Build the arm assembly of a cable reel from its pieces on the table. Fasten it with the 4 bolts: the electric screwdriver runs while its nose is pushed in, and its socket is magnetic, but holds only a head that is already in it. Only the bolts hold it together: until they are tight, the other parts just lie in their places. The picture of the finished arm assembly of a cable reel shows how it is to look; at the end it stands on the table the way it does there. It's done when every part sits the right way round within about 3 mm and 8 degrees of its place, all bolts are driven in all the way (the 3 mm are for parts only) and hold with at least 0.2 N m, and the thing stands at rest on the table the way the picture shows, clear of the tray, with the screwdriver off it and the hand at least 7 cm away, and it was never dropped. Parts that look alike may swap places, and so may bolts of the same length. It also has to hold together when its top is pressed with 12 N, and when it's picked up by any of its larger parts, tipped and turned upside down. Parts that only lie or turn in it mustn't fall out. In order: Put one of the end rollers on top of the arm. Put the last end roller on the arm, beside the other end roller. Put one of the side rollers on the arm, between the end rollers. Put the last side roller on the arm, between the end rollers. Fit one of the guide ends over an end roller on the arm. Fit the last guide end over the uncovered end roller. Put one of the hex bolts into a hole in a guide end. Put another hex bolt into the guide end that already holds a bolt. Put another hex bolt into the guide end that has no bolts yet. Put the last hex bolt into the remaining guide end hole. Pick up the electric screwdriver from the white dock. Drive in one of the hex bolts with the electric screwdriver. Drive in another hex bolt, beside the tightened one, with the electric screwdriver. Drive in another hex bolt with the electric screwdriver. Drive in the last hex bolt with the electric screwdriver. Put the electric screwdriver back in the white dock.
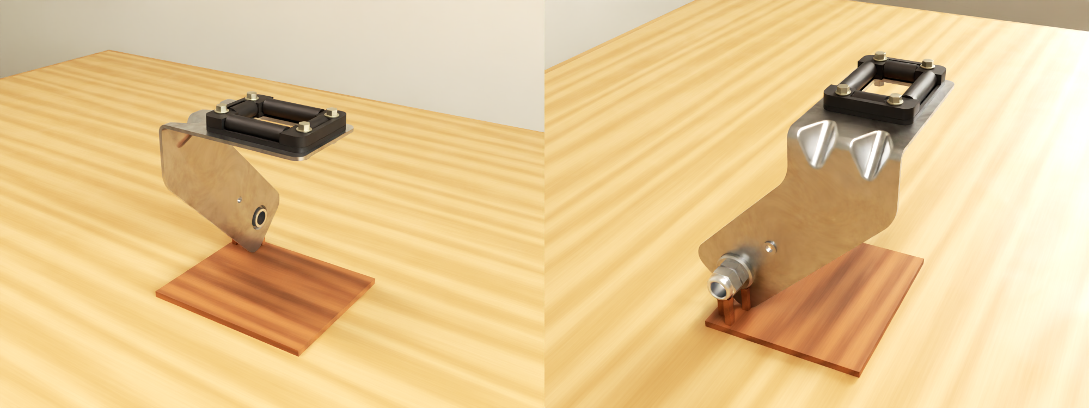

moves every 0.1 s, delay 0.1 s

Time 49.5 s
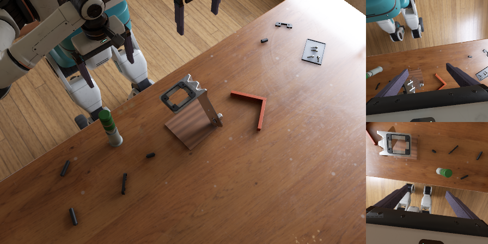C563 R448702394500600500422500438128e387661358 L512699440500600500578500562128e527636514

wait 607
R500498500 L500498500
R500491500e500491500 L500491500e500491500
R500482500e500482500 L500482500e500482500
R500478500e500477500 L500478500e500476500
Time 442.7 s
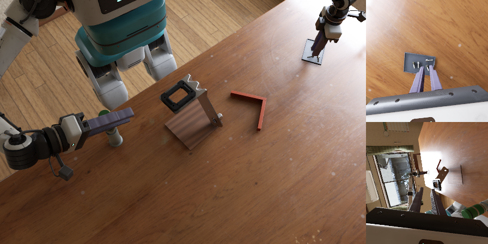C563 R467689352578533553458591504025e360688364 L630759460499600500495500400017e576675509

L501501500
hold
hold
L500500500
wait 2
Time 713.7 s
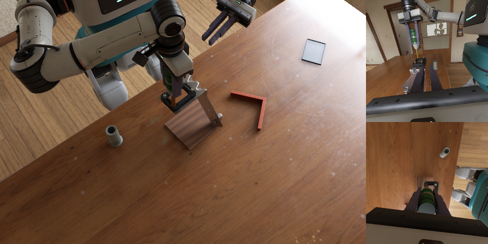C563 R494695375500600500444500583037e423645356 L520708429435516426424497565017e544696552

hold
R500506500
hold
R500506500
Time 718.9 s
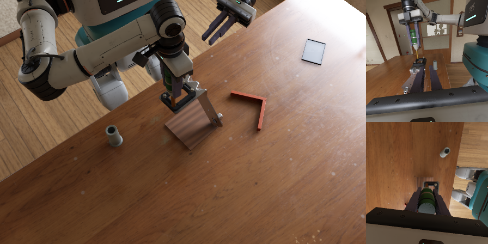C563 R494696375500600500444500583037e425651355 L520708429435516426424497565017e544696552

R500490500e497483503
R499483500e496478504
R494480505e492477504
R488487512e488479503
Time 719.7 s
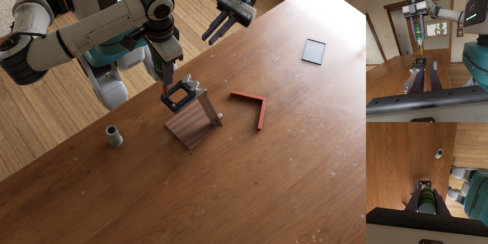C563 R488690382500600500444500583037e419639356 L520708429435516426424497565017e544696552

R499502501
hold
R500499500
hold
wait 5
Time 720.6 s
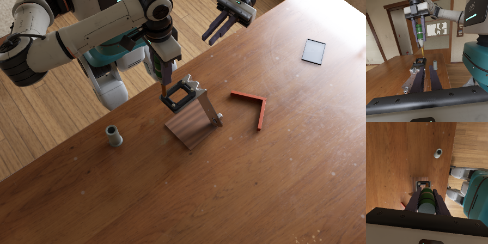C563 R487691382500600501444499583037e418639356 L520708429435516426424497565017e544696552

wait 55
R500500501
R499502502
R499503502
R500503501
R500503500
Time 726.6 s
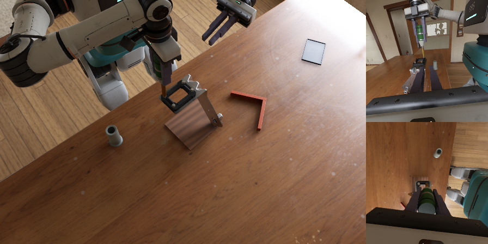C563 R487692383500600501444499583037e418640356 L520708429435516426424497565017e544696552

hold
R500500500
R501500500
R500501500
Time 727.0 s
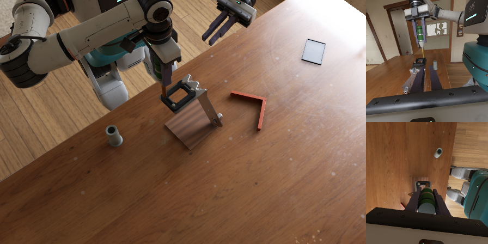C563 R487693383500600501444499583037e418640356 L520708429435516426424497565017e544696552

R500501500
R500501500
R500502500
R500503500
hold
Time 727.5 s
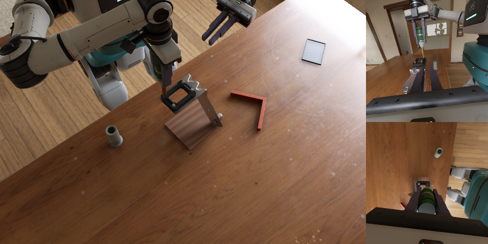C563 R487693383500600501444499583037e418641355 L520708429435516426424497565017e544696552

hold
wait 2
Re505515497
hold
hold
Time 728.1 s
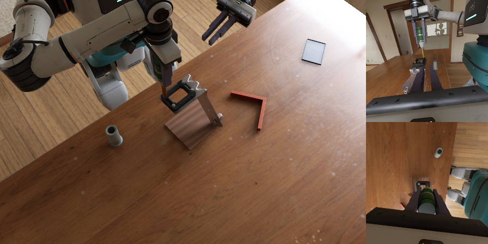C563 R487694383500600500444500583037e419643355 L520708429435516426424497565017e544696552

hold
hold
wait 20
R500503500
R500505500
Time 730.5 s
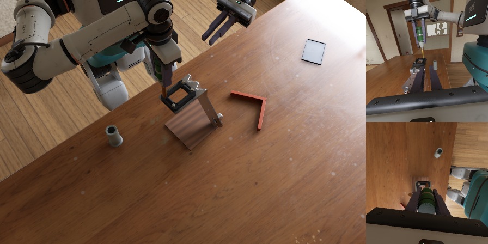C563 R487694383500600501444500583037e419644355 L520708429435516426424497565017e544696552

R500506500
hold
R500505500
hold
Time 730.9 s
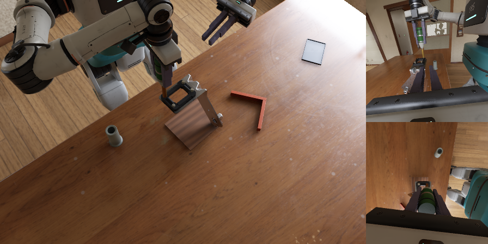C563 R487694383500600500444500583037e419645355 L520708429435516426424497565017e544696552

R500505500
hold
R500505500
hold
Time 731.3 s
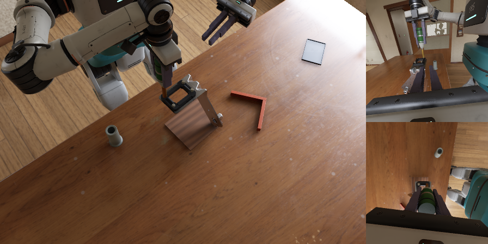C563 R487695383500600500444500583037e419645355 L520708429435516426424497565017e544696552

R500505500
hold
R500505500
hold
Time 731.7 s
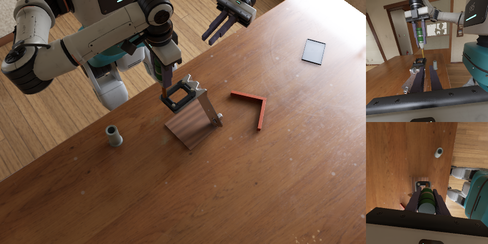C563 R487695383500600500444500583037e419645355 L520708429435516426424497565017e544696552

R500505500
hold
R500505500
R500506500
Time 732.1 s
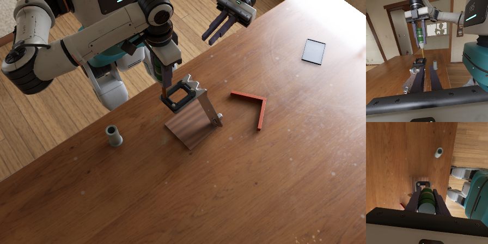C563 R487695383500600500444500583037e419645355 L520708429435516426424497565017e544696552

hold
hold
hold
R500506500
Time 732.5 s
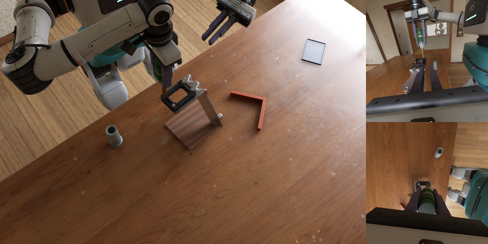C563 R487695383500600500444500583037e419645355 L520708429435516426424497565017e544696552

hold
R500506500
hold
R500506500
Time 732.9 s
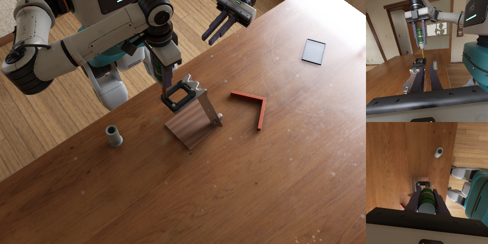C563 R487695383500600500444500583037e419645354 L520708429435516426424497565017e544696552

hold
R500506500
hold
R500506500
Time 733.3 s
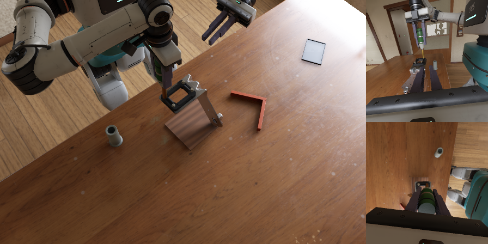C563 R487696383500600500444500583037e419645354 L520708429435516426424497565017e544696552

hold
R500506500
hold
hold
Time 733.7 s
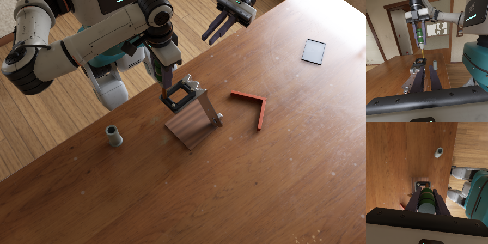C563 R487696383500600500444500583037e419645354 L520708429435516426424497565017e544696552

hold
hold
hold
hold
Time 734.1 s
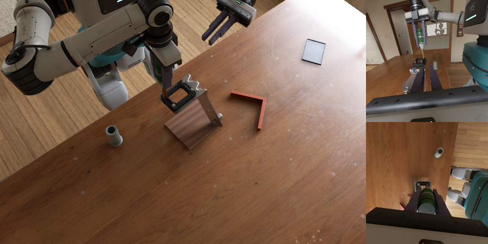C563 R487696383500600500444500583037e419645354 L520708429435516426424497565017e544696552

Re510531495
hold
hold
hold
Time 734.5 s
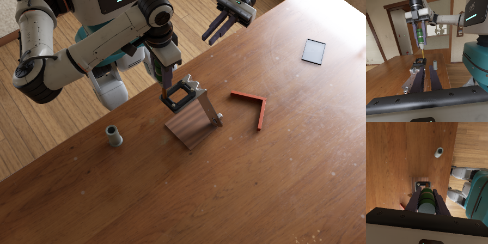C563 R487696383500600500444500583037e422652353 L520708429435516426424497565017e544696552

hold
hold
hold
hold
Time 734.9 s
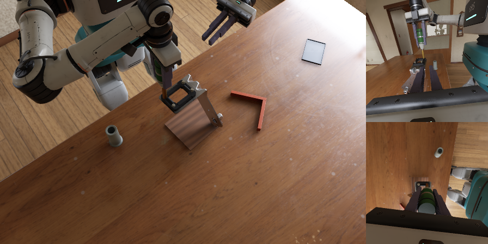C563 R487696383500600500444500583037e422653353 L520708429435516426424497565017e544696552

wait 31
R500504500
R500499500e499495501
R500492500e498488502
R500484499e497481504
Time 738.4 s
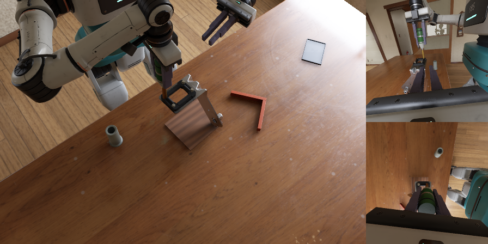C563 R487695383500600501444499583037e422651353 L520708429435516426424497565017e544696552

R504479500e500473507
R517484504e510471512
R529492507e520476515
R534498509
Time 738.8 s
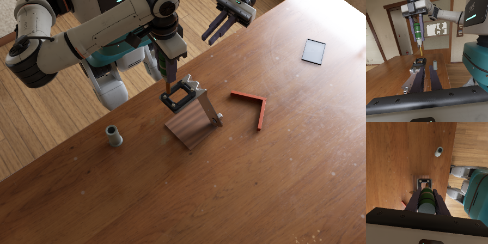C563 R492689384499600501444499583037e423642357 L519708429435516426424497565017e544696552

R533501509
R529503508
R523503507
R513503504
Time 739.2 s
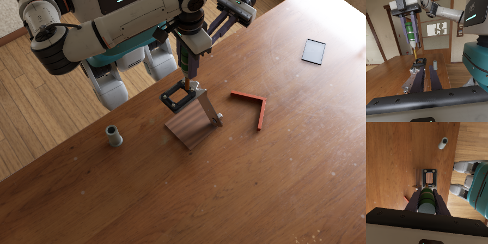C563 R506690387499600501444499583037e435639363 L520708429435516426424497565017e544696552

R505503502
hold
hold
hold
